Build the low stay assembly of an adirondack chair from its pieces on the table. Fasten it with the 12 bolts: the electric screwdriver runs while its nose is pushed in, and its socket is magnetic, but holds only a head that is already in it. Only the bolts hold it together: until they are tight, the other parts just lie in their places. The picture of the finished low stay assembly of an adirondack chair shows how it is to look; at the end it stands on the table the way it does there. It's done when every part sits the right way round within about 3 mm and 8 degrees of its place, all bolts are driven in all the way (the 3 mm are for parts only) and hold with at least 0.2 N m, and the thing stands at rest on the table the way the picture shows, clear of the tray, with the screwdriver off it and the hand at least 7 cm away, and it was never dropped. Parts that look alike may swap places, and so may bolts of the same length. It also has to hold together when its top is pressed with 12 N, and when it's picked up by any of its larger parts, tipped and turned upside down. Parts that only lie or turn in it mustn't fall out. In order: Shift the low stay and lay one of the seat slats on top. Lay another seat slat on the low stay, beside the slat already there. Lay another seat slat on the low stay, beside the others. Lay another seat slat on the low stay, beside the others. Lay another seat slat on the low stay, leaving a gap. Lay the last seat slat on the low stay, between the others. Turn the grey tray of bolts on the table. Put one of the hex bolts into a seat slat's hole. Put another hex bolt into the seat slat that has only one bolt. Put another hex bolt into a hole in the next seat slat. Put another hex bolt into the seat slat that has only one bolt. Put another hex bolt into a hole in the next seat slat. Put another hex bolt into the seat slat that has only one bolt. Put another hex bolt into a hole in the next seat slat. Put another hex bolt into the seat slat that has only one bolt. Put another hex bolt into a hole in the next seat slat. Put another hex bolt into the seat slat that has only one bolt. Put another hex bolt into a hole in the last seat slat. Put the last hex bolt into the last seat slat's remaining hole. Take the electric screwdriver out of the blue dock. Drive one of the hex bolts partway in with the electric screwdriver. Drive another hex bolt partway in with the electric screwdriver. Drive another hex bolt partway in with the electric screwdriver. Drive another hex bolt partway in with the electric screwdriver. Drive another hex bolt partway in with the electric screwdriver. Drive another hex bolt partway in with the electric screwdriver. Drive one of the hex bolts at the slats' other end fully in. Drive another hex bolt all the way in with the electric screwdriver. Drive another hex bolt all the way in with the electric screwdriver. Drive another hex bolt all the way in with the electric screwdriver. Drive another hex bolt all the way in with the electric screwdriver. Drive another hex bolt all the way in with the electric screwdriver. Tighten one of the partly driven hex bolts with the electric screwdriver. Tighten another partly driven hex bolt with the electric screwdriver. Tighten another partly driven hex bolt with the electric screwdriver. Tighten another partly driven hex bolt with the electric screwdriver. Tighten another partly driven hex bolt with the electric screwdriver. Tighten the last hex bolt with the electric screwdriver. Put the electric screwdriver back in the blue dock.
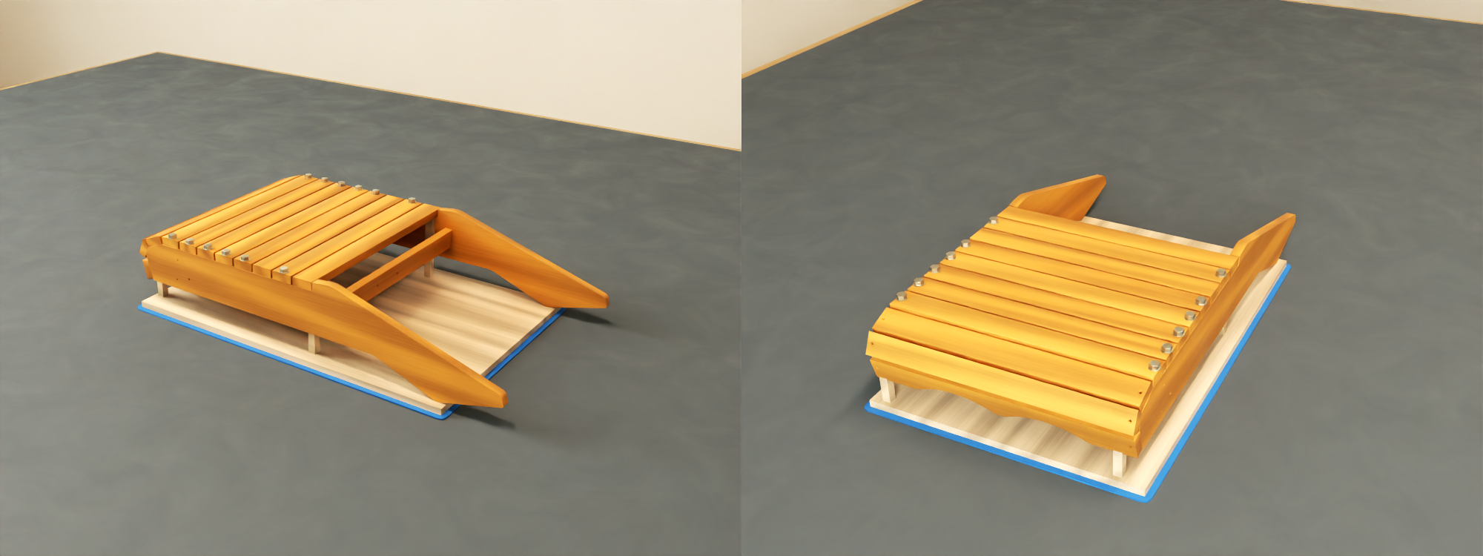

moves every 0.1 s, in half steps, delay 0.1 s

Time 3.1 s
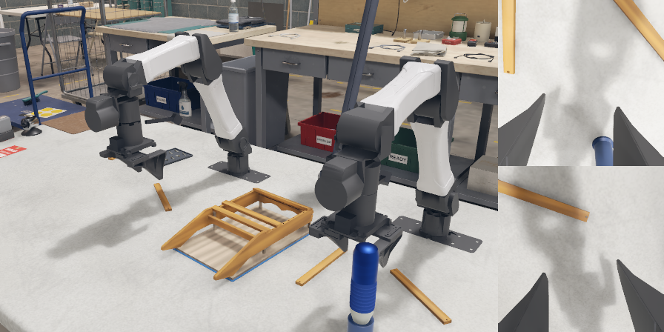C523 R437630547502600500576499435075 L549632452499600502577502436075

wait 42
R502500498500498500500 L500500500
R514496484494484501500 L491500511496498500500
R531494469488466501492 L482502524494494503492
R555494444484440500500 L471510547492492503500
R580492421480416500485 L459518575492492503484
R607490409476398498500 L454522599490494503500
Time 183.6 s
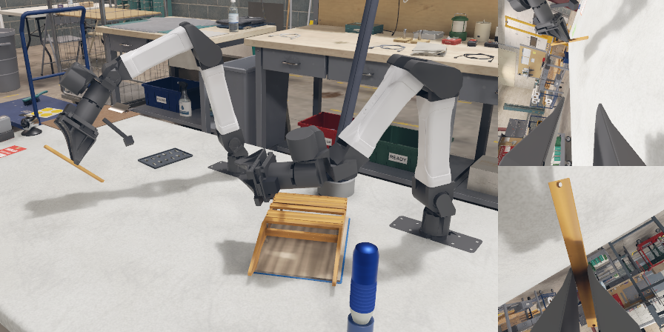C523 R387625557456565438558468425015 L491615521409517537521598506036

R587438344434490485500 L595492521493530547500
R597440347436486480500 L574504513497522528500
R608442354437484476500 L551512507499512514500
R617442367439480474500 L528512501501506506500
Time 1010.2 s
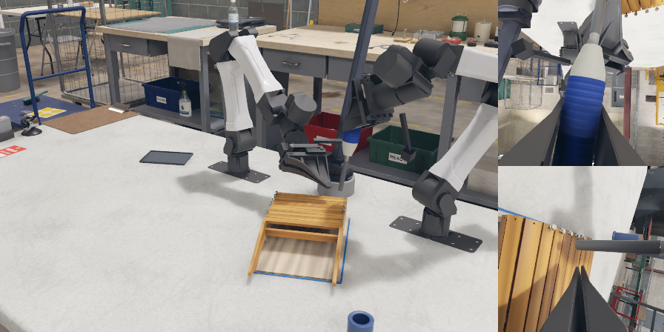C523 R544629527521550416524414455002 L554595530439544566423487437037

R496506519 L496488517505508506500
L495504511506502495500
R495508513 L497514508507500489500
R493508511 L499518506507500487500
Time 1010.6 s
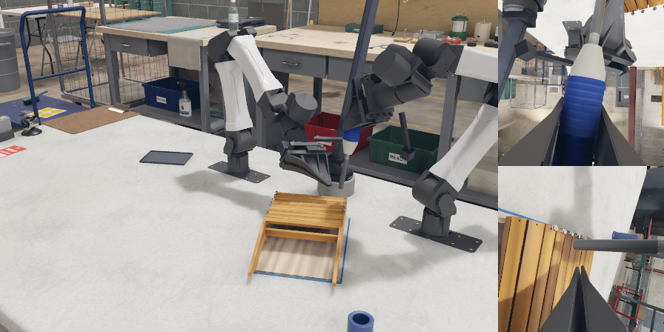C523 R545628528521550416524414455002 L554596532441544568422489439037

L498516504505500491500
L496508502
hold
hold
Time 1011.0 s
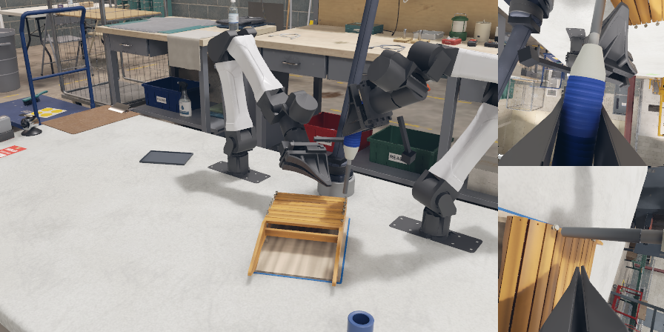C523 R545629528520550416524414455002 L554599532443547568422495438037

hold
L494494505502504504500
hold
hold
hold
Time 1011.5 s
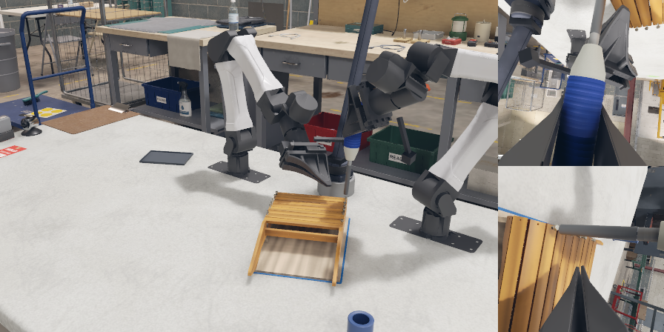C523 R545629528520550416524414455002 L554600532444547568422496438037

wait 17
R495506511502502500500
hold
hold
hold
hold
L492482505503502510500
L490472503503500512500
L488468501505500514500
L488468501
L486468501502502516500
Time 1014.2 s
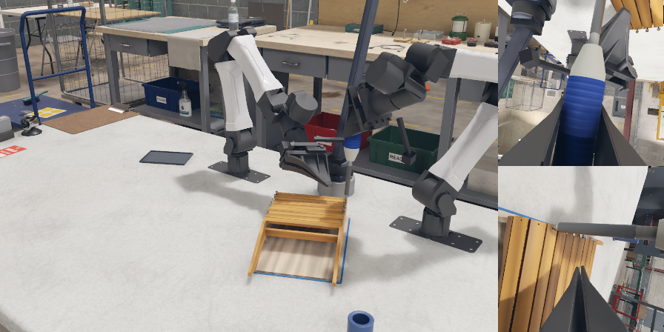C523 R545629528520550416524414455002 L554600532444547568422497437037

L486468499500504520500
L486468501498506522500
hold
hold
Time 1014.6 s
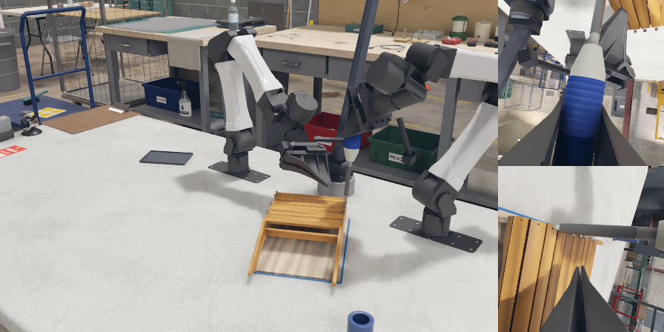C523 R545629528520550416524414455002 L554600531443547567423497437037

L486468503
hold
hold
hold
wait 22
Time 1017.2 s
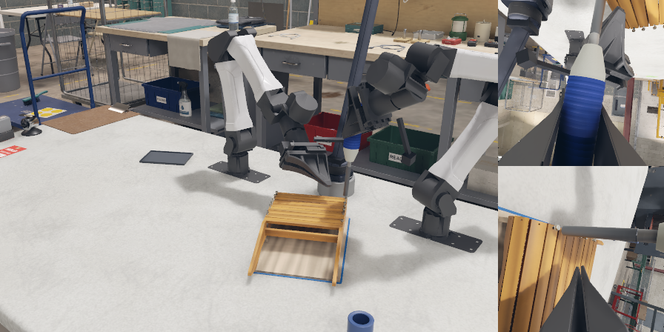C523 R545629528520550416524414455002 L554600531443547567422495437037

hold
L488468505
L487466509500508520500
L487466511498510520500
hold
L487468511500510520500
L489468511504506516500
L489468511505504514500
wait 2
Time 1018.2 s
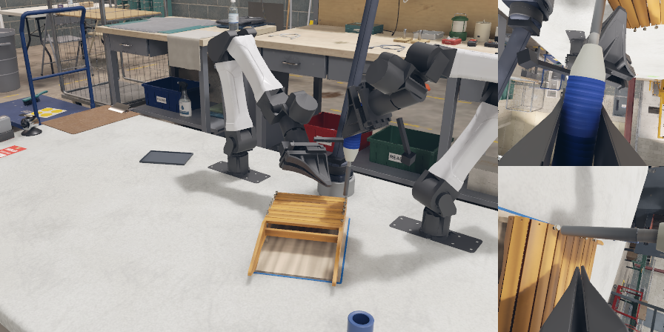C523 R545629528520550416524414455002 L554600531444547568422495438037

L489468509
L489468509
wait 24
L489468509504504516500
L489468507
L489468507505502514500
L489468507504504516500
L488468505502506518500
L486466505498508522500
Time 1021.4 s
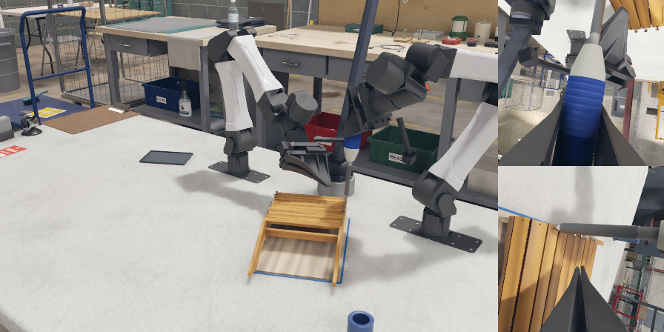C523 R545629528520550416524414454002 L554600531443547568422497437037

hold
hold
hold
L488468505
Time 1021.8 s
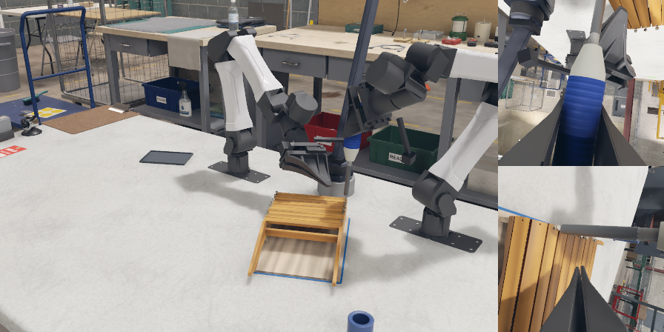C523 R545629528520550416524414454002 L554600531443547568422496437037

hold
hold
hold
hold
hold
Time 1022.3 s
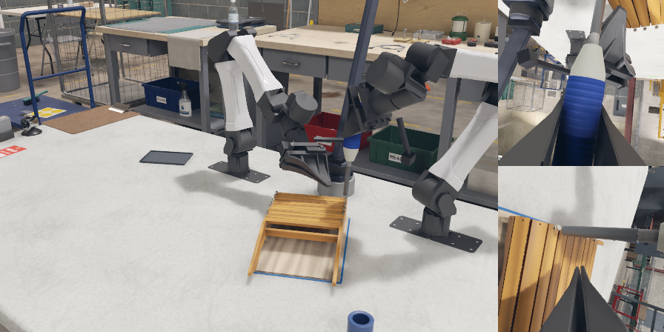C523 R545629528520550416524414454002 L554600531443547567422495438037

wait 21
L488468505500506520500
hold
hold
hold
L491468507504504516500
L491468509505502514500
hold
hold
L491468507
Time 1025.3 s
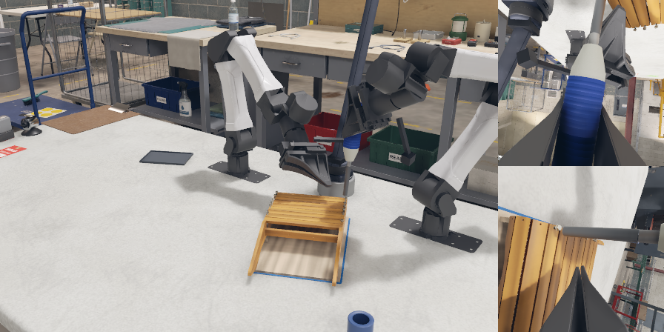C523 R545629528520550416524414454002 L554600531443547567422495438037

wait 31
L486472505503504514500
L484474506
R495502507 L482478504505504510500
L480482502505504508500
L480484502505504506500
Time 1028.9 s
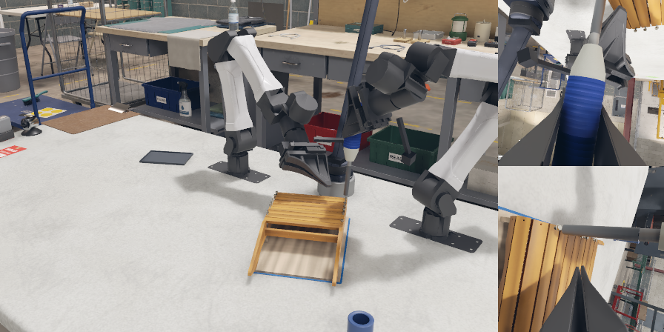C523 R545629528520550416524414454002 L554600531443547567422496437037

L482484502505504506500
L484482502
hold
hold
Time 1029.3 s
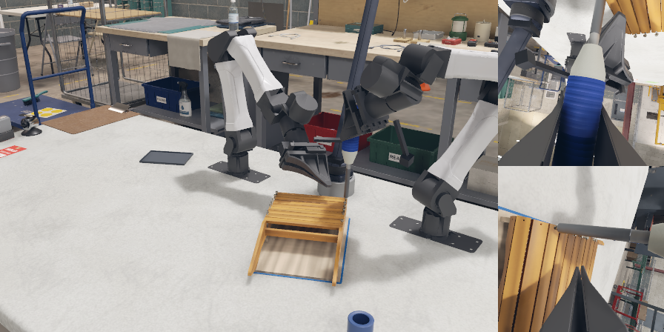C523 R545629528520550416524414454002 L553601531445549568422500437037

hold
hold
hold
hold
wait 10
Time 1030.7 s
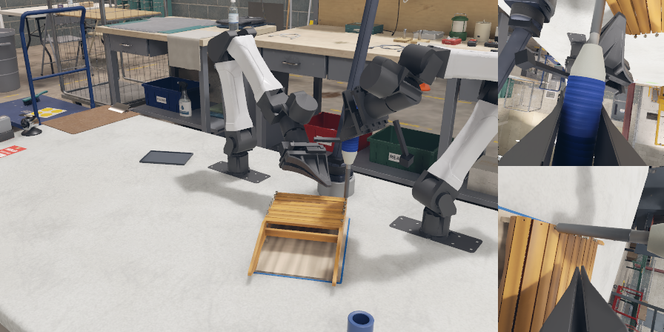C523 R545629528520550416524414454002 L553601531445549568422501437037

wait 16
L488480501501502512500
L488484499499502510500
L486484497
L485484493497500512500
L485484491
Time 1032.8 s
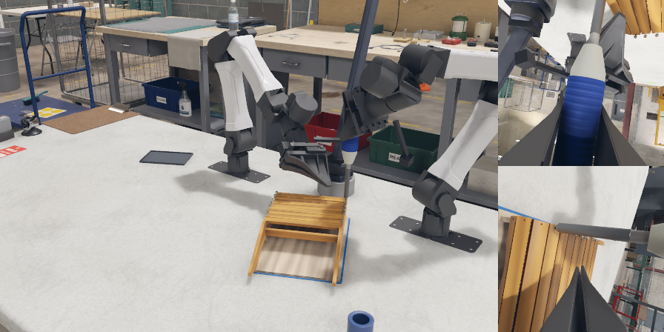C523 R545629528520551416524414454002 L553601531445549568422501437037

hold
hold
L485484491
hold
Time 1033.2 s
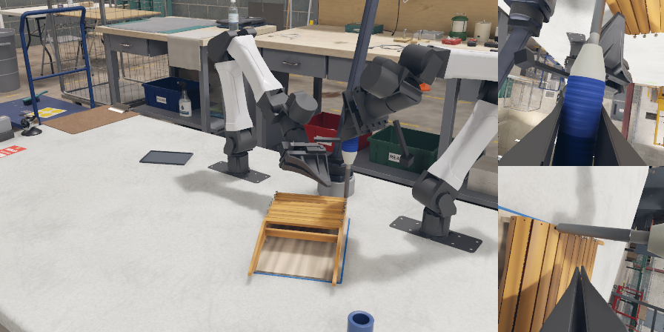C523 R545629528520551416524414454002 L553601530445549568423501437037

L485484493495502513500
hold
hold
L486484497497504512500
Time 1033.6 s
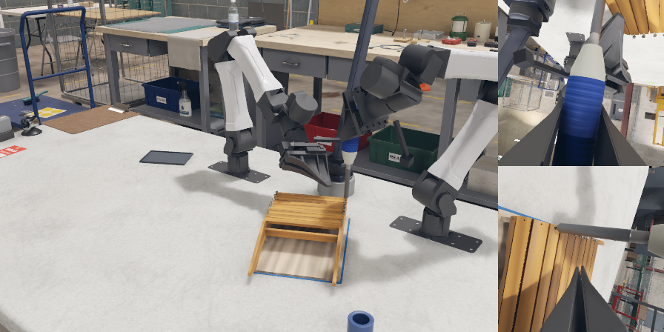C523 R545629528520551416524414454002 L553601530445549568423501436037

L486486499
hold
L488486499
hold
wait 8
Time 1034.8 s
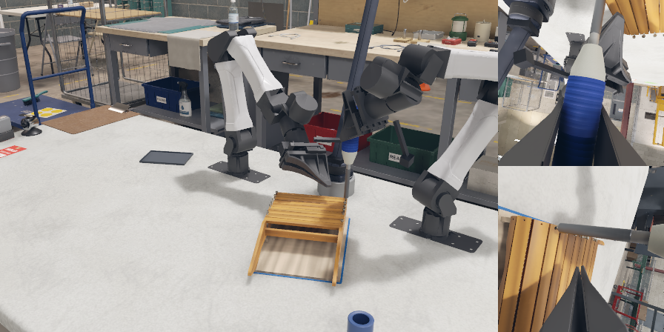C523 R545629528520551416524414454002 L553601530445549568423501437037

hold
hold
hold
hold
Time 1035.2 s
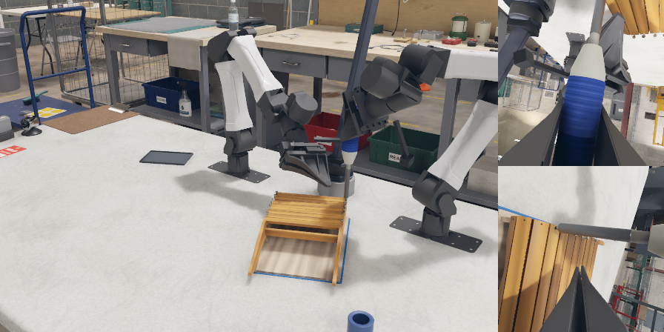C523 R545629528520551416524414454002 L553601530445549568423501437037

hold
hold
hold
hold
